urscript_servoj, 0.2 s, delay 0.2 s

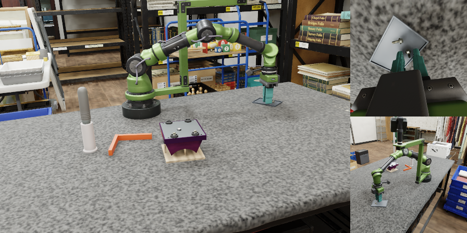R joints -64 61 25 58 -46 77 -12, 138 553 22, 0 0 -100, 98 -22 0, 21. Camera 1345 -289 467, -89 29 -34, 33 94 -4
servoj([-1.1197, 1.0643, 0.4388, 1.0092, -0.7990, 1.3514, -0.2070])
rq_move(198)

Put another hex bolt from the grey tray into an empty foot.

servoj([-1.1202, 1.0681, 0.4381, 1.0095, -0.7983, 1.3460, -0.2038])
rq_move(218)
